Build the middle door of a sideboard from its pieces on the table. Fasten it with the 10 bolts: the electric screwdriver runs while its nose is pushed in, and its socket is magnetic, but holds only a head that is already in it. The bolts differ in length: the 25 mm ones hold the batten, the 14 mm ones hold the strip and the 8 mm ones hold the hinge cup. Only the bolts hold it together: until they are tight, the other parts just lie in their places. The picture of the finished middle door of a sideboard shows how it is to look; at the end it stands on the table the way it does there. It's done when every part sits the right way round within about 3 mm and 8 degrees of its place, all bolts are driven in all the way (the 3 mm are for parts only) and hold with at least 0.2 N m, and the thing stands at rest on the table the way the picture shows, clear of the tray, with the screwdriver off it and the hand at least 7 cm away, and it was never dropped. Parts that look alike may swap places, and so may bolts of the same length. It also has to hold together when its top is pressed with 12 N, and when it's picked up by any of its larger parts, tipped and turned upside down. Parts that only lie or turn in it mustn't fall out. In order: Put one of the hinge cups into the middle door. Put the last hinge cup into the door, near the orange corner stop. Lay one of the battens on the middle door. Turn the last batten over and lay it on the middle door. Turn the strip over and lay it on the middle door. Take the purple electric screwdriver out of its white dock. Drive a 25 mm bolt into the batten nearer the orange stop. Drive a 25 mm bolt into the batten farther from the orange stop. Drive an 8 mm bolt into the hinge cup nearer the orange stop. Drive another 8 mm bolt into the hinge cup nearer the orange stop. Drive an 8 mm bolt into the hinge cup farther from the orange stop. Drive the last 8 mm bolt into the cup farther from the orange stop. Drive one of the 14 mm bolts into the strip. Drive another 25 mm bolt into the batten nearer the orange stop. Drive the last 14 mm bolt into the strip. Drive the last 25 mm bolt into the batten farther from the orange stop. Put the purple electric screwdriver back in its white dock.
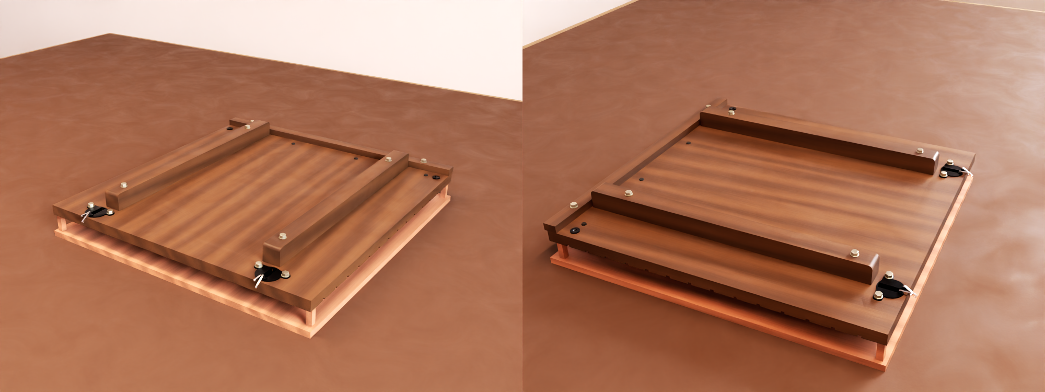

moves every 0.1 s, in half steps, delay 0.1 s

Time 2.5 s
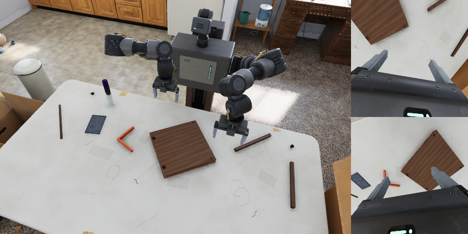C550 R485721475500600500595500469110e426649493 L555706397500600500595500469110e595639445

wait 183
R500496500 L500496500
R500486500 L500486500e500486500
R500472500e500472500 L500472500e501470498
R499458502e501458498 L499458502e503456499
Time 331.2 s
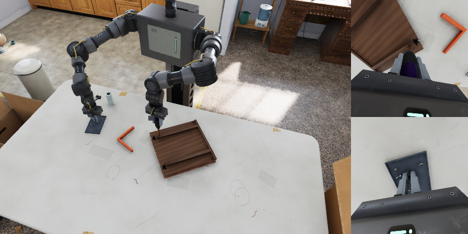C550 R370788490500600500599500485008e355693542 L473746451501600500411501546033e527651445

hold
hold
hold
hold
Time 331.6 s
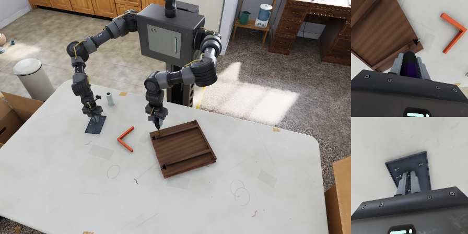C550 R370788491500600501599500485008e355693543 L473746451501600500411501546033e527651445

R498500499500500500497
hold
hold
R501502498500500500497 L500510500
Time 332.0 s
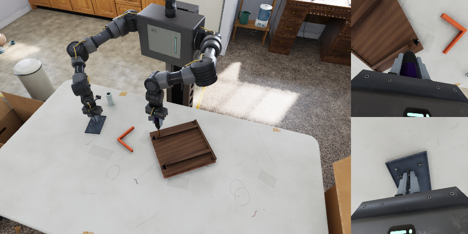C550 R370788491500600500599500485002e355693543 L473746451501600500411501546033e527651445

hold
hold
R500502500500500500506
hold
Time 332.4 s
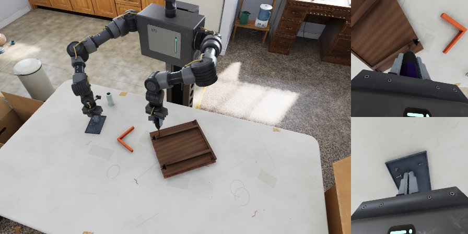C550 R370788490500600500599500485002e355693543 L473746451501600500411501546033e527651445

hold
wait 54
R498498499
R498488499 L500508500
R500474500 L500504500
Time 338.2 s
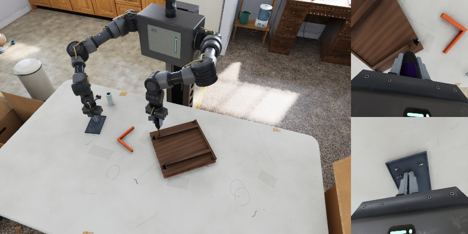C550 R370788491500600500599500485002e355693543 L473746451501600500411501546033e527651445

R501454498 L500496500
R502438496498496499500e487452505 L500486500
R510432498496482494500 L500472500499500502500
R521436498493466490500e483450514 L494454504
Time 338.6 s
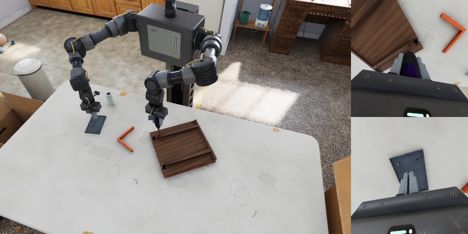C550 R370777490501600499599499488002e353687544 L473744451501600500411501546033e528650445

R532454497487446485500 L483438514
R540472494482428483500 L470436528
R550488492474412479500 L452444537
R555494490467406481500 L441456543e441464528
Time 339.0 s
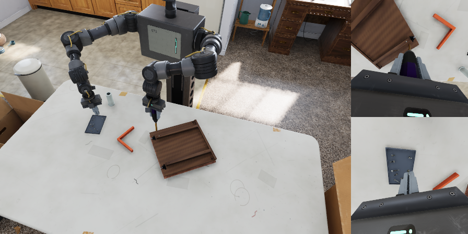C550 R377769489513599492595490531002e349680548 L469732454500600499411500546033e527643447

R555494490462406483500 L434464549e432456539
R552492491458410485500 L431468554
R555492490452408489500 L425468558e427474544
R558492489445408490500 L422468559
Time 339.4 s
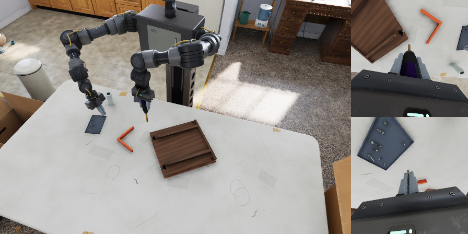C550 R389767487534592481553498585002e346682554 L455725465501600500411501546033e513636454

R557494491442414493500 L427472554
R552492491439420494500 L435476550
R554490492433422498500 L449484540
R555490490428422500500 L463494529
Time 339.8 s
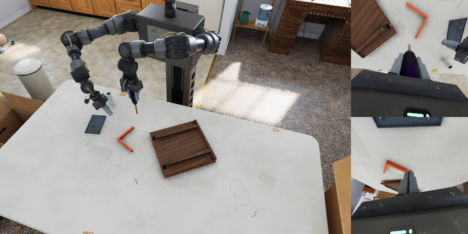C550 R400766485553580472495536593002e344686559 L440720476501600500411501546033e499632463

R557490491421426504500 L479502517
R557490491417430504500 L493504506
R554490492416436506500e503526508 L499502502
R552490493417444508500
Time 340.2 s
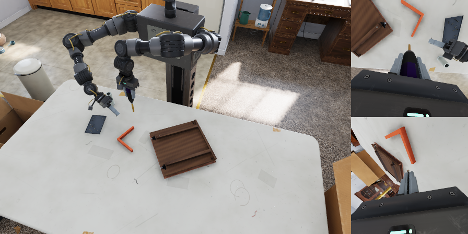C550 R412763483570562463455577545002e344691563 L436721479500600500411501546033e494633467

R552488493412448510500
R555490495407452510500
R552488491405458511500
R550488492405466511500e517538492
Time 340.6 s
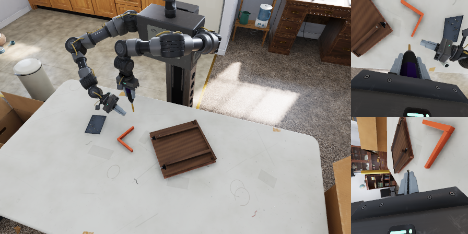C550 R423761482581541458445579473002e346697563 L436721479500600500411500546033e494633467

R550488492401470514500
R551488495400474516500
R546490497410482514500
R535490496424488512500 L500498500
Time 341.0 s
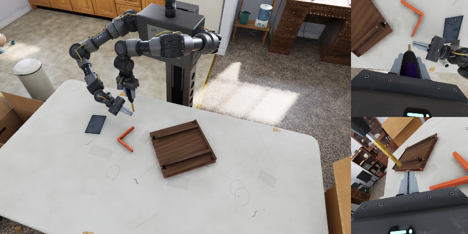C550 R433759480587518455451534420002e350706561 L436721479500600500411500546033e493633467

R526492496446492508500
R517494497464496506500
R509498500
R504500502494500499500
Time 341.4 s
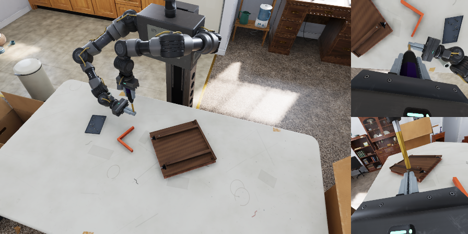C550 R438757479589506454454501411002e353711559 L436721479500600500411500546033e493633467

hold
R500500500500500500500
hold
hold
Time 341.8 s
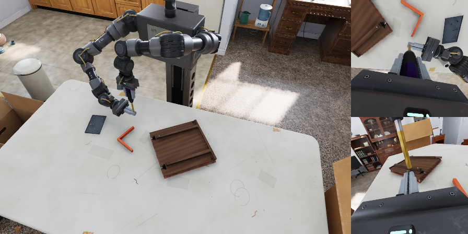C550 R438757479589506454454500411002e354712559 L436721479500600500411500546033e493633467

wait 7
L502498501
L504498502
L505500502
L507502503
L507502503
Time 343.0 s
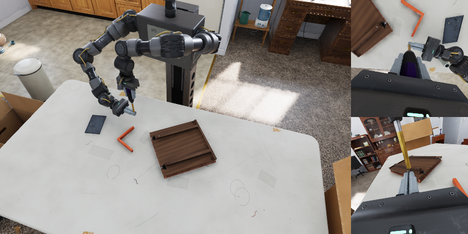C550 R438757479589506454454500411002e354712559 L436721479500600500411500546033e494633466

L505504502
L505506502
L504510502
L502510501
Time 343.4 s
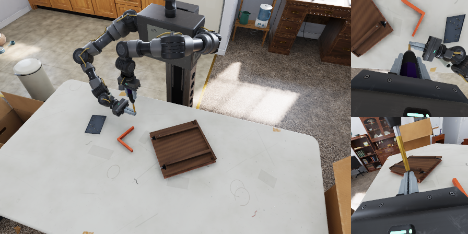C550 R438757479589506454454500411002e354712559 L437723479500600500411500546033e494634466

L500510500
L500510500
L501510503
L501510503
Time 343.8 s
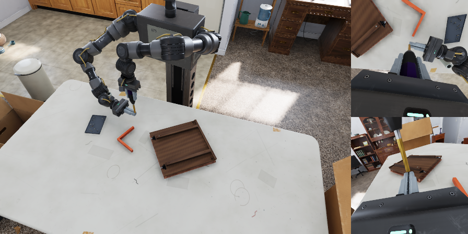C550 R438758479589507454454500411003e354712559 L437724479500600500411500546033e494635465

R502494501498500499506
hold
R500494500
L502504501
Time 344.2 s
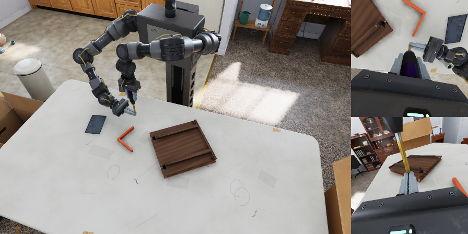C550 R438758479589507454454500411002e354712559 L437725479500600499411501546033e494636465

hold
hold
L501500503
R502496501 L501496503
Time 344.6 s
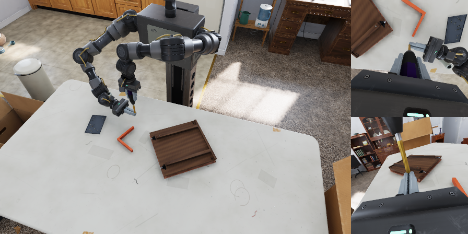C550 R438758479589507454454500411003e354712559 L437725479500600499411500546033e494636465

L502494501
L502496501
hold
hold
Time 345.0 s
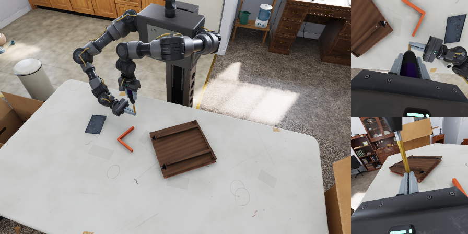C550 R438757479589506454454500411002e354712559 L437724479500600499411500546033e494635465

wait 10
R500498500
hold
hold
L502498501
hold
hold
hold
hold
hold
hold
hold
hold
hold
R500500500500500500514
R500500500500500500512
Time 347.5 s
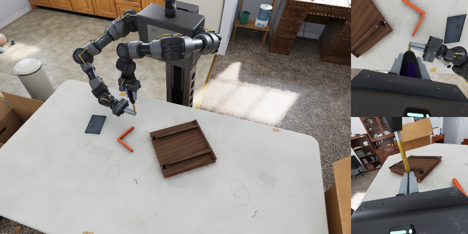C550 R438757479589506454454500411002e354712559 L437724479500600499411500546033e494635465

hold
hold
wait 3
R499500502
R494500504
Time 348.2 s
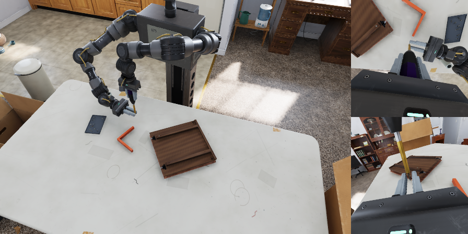C550 R438757479589506454454500411014e354712559 L437724479500600500411500546033e494635465

R482500510504500500500 L500496500
R469502514515502500496 L503494497
R454508519535504501500 L509494489
R443516520555510501500 L519496478e520492489
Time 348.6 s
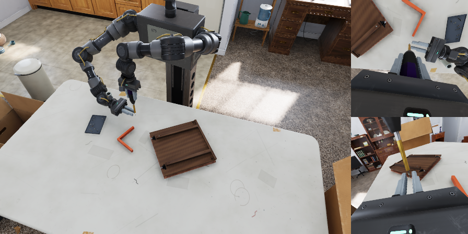C550 R435758481589508454454504411014e352710561 L438724479500600500411500546033e494635465

R435522517575516504500 L533500458
R433528518590522506500e472432509 L543504440
R429530516594530506500 L552506429
R429530516593538508500 L556508425
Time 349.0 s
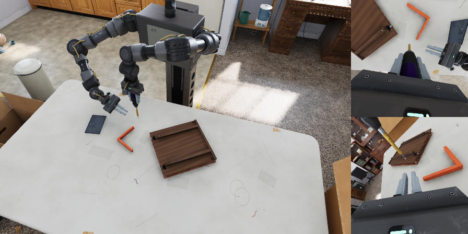C550 R421762485583533456445544430010e346699565 L443724471500600500411500546033e501635461

R431528517588544510503 L558510421
R433526518581548511500 L556510422
R430528519578556512500 L557510423e555504477
R424528518577564515500e501456474 L557510423
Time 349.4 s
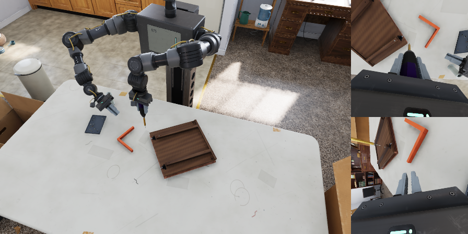C550 R407768488568564463428569487011e343689565 L455727455500600500411500546033e513636454

R424526518572568520497 L558510421
R424524518569574523500 L559510419
R425524519561578526497 L557510423
R424524518553582529500 L556510425
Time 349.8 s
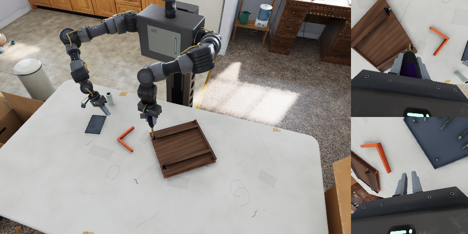C550 R391774492543587477433548556010e344681560 L468730438500600500411500546033e524638450

R423524520545582532500 L556510422e534506489
R427522519538578533500 L556512420
R442524515529566529500 L555512424
R460524510520548523503 L551512431
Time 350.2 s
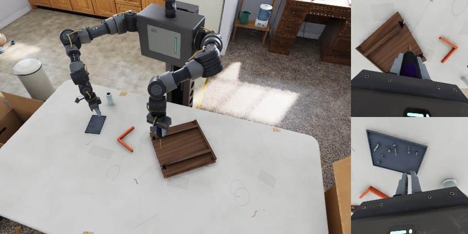C550 R374779496513599492473511596010e347679551 L479732422500600500411500546033e532640447

R480522506511528514500 L542512442e517528488
R492514503503512508497 L531514457
R497508503501504503500 L520512476
L509506491
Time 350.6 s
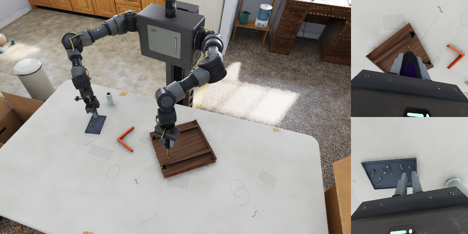C550 R369783497501600500496500600010e350681546 L489736409500600500411500546033e535646445

hold
hold
hold
R502500501500500500503
